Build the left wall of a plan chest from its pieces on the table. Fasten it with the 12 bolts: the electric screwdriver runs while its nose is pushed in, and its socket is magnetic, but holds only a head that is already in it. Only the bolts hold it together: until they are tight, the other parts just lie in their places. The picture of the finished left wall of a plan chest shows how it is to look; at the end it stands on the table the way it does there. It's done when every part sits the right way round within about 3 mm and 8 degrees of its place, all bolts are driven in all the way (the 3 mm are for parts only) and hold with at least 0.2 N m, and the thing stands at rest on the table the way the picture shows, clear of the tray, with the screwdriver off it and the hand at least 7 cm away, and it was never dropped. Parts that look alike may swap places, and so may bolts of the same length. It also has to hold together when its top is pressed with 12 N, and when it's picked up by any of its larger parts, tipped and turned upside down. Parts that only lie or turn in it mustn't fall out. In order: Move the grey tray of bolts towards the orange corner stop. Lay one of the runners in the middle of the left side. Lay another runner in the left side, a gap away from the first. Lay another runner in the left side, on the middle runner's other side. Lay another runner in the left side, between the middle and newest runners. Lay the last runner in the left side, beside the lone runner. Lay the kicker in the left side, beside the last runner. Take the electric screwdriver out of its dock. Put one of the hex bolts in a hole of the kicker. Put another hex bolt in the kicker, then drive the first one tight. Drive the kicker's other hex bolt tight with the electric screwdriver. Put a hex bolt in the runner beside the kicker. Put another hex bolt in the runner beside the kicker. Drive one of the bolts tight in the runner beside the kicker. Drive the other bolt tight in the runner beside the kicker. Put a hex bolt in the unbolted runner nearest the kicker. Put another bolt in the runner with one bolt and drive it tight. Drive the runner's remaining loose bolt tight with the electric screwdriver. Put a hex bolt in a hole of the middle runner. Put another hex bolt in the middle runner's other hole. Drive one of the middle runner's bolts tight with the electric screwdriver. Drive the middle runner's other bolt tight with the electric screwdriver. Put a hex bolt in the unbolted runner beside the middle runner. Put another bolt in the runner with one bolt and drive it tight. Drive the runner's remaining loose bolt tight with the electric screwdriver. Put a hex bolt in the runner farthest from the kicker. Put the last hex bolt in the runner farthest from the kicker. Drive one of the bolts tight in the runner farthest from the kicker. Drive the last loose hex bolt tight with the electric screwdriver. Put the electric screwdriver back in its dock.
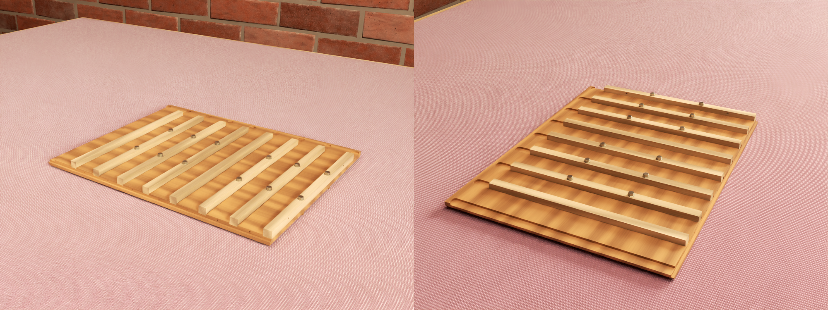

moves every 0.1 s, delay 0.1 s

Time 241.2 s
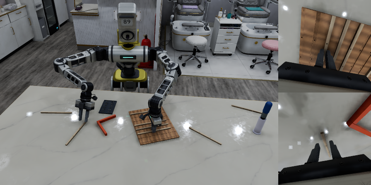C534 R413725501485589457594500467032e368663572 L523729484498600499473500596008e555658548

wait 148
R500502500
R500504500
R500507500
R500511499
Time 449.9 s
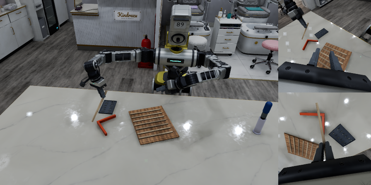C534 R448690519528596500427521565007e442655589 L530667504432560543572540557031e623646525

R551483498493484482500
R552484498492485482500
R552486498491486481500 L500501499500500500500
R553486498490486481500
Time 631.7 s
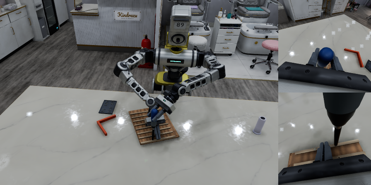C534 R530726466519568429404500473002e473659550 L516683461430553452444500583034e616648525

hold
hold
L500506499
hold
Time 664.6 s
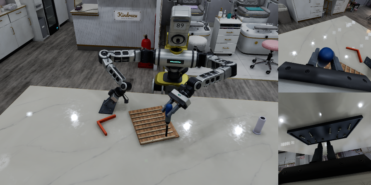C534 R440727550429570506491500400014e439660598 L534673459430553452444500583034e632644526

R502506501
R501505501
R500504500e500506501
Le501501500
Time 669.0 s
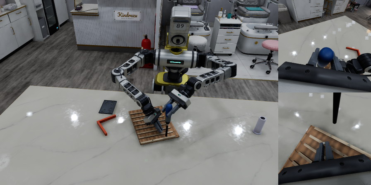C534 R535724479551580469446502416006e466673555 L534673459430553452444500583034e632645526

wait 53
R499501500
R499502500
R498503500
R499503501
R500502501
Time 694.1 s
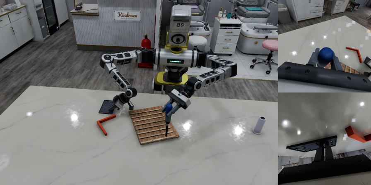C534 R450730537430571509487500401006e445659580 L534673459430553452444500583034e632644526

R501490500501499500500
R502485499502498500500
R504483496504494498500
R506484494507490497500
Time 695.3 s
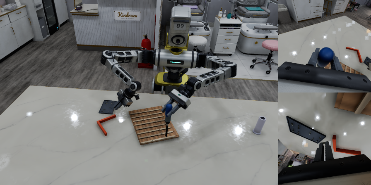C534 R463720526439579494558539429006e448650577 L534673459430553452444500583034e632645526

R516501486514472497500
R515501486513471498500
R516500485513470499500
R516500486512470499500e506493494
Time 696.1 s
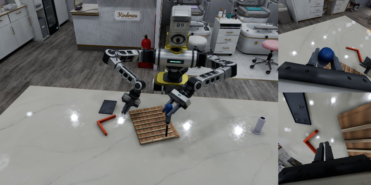C534 R477720513453586478585550518006e453646571 L534673459430553452444500583034e632644526

R516500486509469503500
R515500486509469503500
R515500486509469503500e506494495
R516499485508469504500
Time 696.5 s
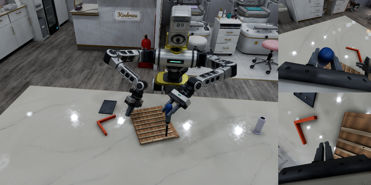C534 R484720507461587471564548560006e456645568 L534673459430553452444500583034e632644526

R516499484507469505500
R516501484506469505500
R516502484505469506500
R516501485505469507500
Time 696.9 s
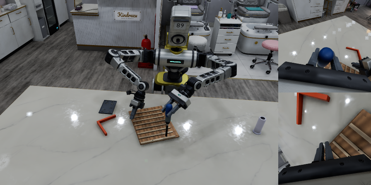C534 R491720500470588463524545586006e458644565 L534673459430553452444500583034e632645526

R515500485505469507500
R515500485504469507500e507496495
R516499486503469508500
R517498486502469509500
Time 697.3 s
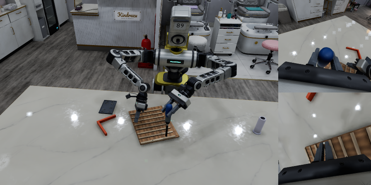C534 R498720494479587456477539589006e461643563 L534673459430553452444500583034e632645526

R516498486501470509500
R515498486501470510500e503505495
R515498485500470511500
R516498485499469511500
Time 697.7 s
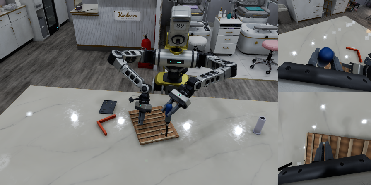C534 R505719487487585450434531569006e464644560 L534673459430553452444500583034e632645526

R516498486499470511500
R515499486498470511500
R515499485497470512500
R515499485497471513500
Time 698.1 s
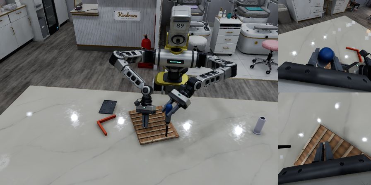C534 R512719481497583444407518531006e466644558 L534673459430553452444500583034e632645526

R514500486497474512500
R513504489497477510500e503509494
R509507492497483508500
R506508495497488506500
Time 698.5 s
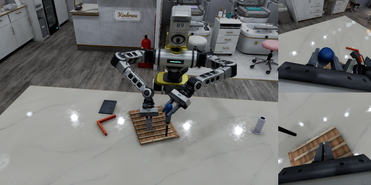C534 R517720476504581441400504499006e469645556 L534673459430553452444500583034e632645526

R504508498499492503500
R502508499500497501500
R501506500
R500503500
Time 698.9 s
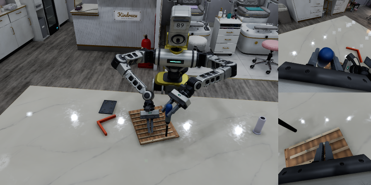C534 R519724475506580440401500490006e470648554 L534673459430553452444500583034e632644526

R500501500
hold
hold
hold
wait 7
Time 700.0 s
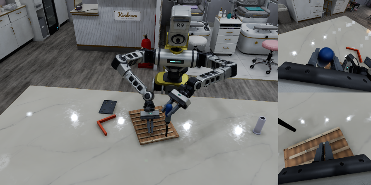C534 R519724475506580440400500490006e470648554 L534673459430553452444500583034e632644526

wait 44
R500501500
R501503500
R501503500
R500503500
hold
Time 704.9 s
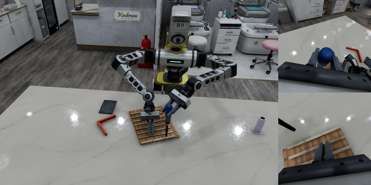C534 R519725475506580440400500490006e470649553 L534673459430553452444500583034e632644526

R500502501
hold
R500502500
hold
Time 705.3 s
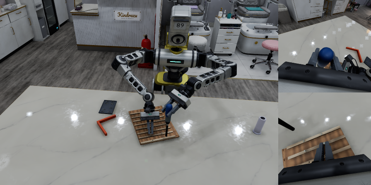C534 R519726475506580440400500490006e470649553 L534673459430553452444500583034e632644526

R500501500
hold
hold
hold
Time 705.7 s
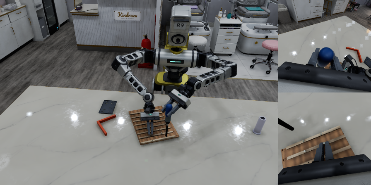C534 R519726475506580440400500490006e470649553 L534673459430553452444500583034e632644526

hold
hold
hold
hold
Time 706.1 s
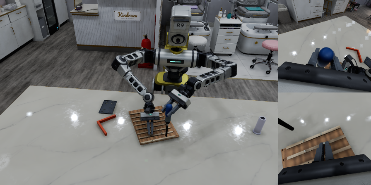C534 R519726475506580440400500490006e470649553 L534673459430553452444500583034e632644526

hold
hold
hold
hold
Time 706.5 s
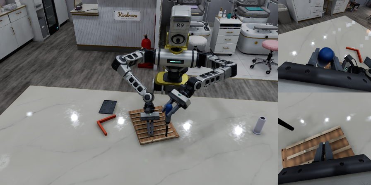C534 R519726475506580440400500490006e470649553 L534673459430553452444500583034e632644526

hold
hold
hold
hold
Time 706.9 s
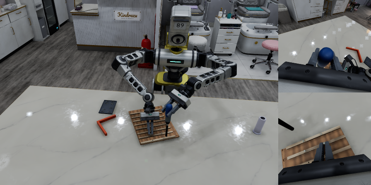C534 R519726475506580440400500490006e470649553 L534673459430553452444500583034e632644526

hold
hold
hold
hold
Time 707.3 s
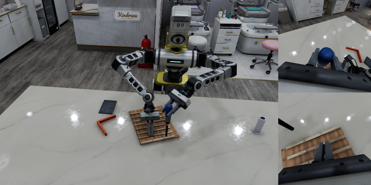C534 R519726475506580440400500490006e470649553 L534673459430553452444500583034e632644526

hold
hold
hold
hold
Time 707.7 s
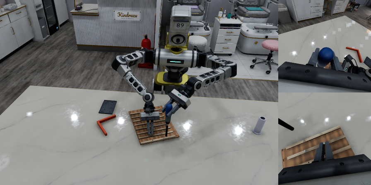C534 R519726475506580440400500490006e470649553 L534673459430553452444500583034e632644526

hold
hold
hold
hold
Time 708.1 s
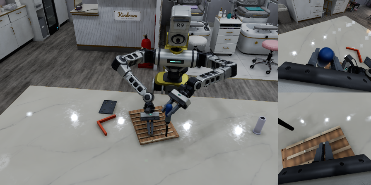C534 R519726475506580440400500490006e470649553 L534673459430553452444500583034e632644526

hold
hold
hold
hold
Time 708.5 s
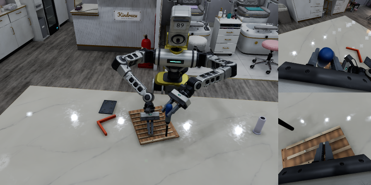C534 R519726475506580440400500490006e470649553 L534673459430553452444500583034e632644526

hold
hold
hold
hold
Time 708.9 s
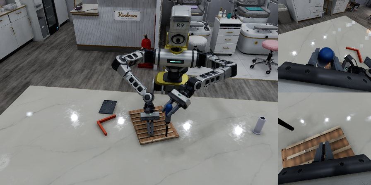C534 R519726475506580440400500490006e470649553 L534673459430553452444500583034e632644526

hold
hold
hold
hold
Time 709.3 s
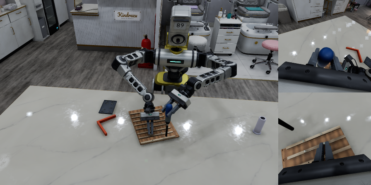C534 R519726475506580440400500490006e470649553 L534673459430553452444500583034e632644526

hold
hold
hold
hold
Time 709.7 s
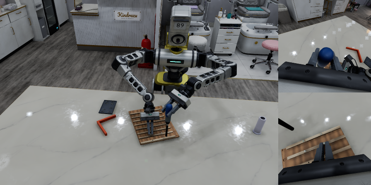C534 R519726475506580440400500490006e470649553 L534673459430553452444500583034e632644526

hold
hold
hold
hold
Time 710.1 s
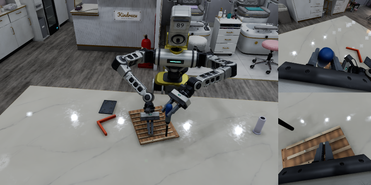C534 R519726475506580440400500490006e470649553 L534673459430553452444500583034e632644526

hold
hold
hold
hold
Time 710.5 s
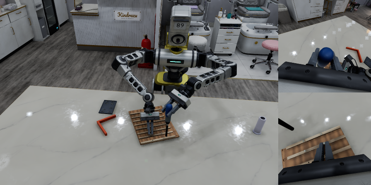C534 R519726475506580440400500490006e470649553 L534673459430553452444500583034e632644526

hold
hold
hold
hold
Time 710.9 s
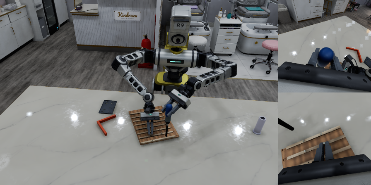C534 R519726475506580440400500490006e470649553 L534673459430553452444500583034e632644526

hold
hold
hold
hold
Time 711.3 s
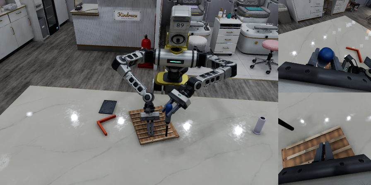C534 R519726475506580440400500490006e470649553 L534673459430553452444500583034e632644526

hold
hold
hold
hold
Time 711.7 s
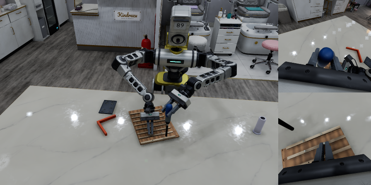C534 R519726475506580440400500490006e470649553 L534673459430553452444500583034e632644526

hold
hold
R500500500
R500501500
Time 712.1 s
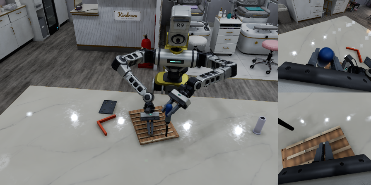C534 R519726475506580440400500490006e470649553 L534673459430553452444500583034e632644526

hold
R500500500500499500515
R500500500500499500508
hold
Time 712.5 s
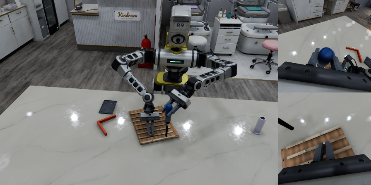C534 R519727475507580440401500489020e470650553 L534673459430553452444500583034e632644526

hold
hold
hold
hold
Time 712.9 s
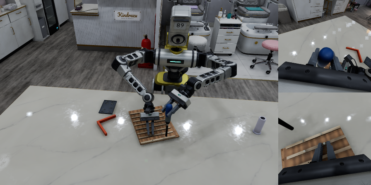C534 R519727475507580440401500489014e470650553 L534673459430553452444500583034e632644526

R500498501 L499500504500501500500
R500496501 L498501508500502500500
R500492501499500500500 L497502515500504500500
R501488502 L495504522500506500500
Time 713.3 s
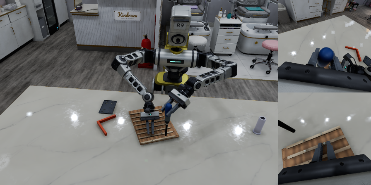C534 R519725475507579440401500489014e469649554 L533674462429553455446500584034e634644527

R505486501497497500500 L494506527500507500500
R511488500494494499500 L494508527500507500500
R514495499493492499500 L495509522500506500500
R515502498492492498500 L496509517500504500500
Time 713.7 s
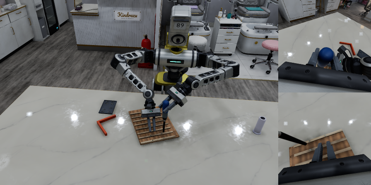C534 R523720475512575435402500482014e468648555 L531677473424553462455500589034e637645527

R513507498493493498500 L498508510500503500500
R511511499494494499500 L499507504
R507512500496496500500 L500504501
R503510500 L501503500
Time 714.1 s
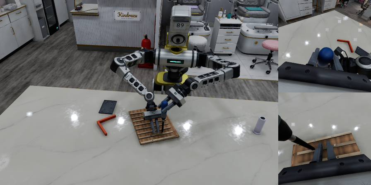C534 R527725475519569430404500473014e467654554 L530680476423553464457500590034e637646527

R501507499
R500505499
R499503500
R499504501
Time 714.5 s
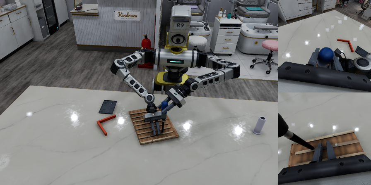C534 R528726474520568429404500473014e467656554 L530681476423553464457500590034e638647527

hold
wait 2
R500504500501500500492
hold
hold
